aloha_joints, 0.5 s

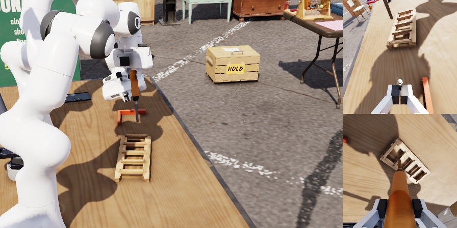R joints 37 30 23 84 -20 82 35, 457 158 290, 2 -26 -97, 49 -84 23, 34. L joints -47 22 26 140 56 67 6, 461 345 111, 0 -91 -41, -95 13 -28, 2. Camera 111 -1511 940, 26 86 -43, 96 -28 2
[-0.824, 0.388, 0.460, 2.449, 0.978, 1.173, 0.106, 0.02, 0.647, 0.517, 0.409, 1.460, -0.351, 1.432, 0.608, 0.43]

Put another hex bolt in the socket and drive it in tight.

[-0.767, 0.487, 0.536, 2.472, 1.185, 1.283, 0.311, 0.00, 0.615, 0.566, 0.509, 1.290, -0.303, 1.398, 0.192, 0.00]
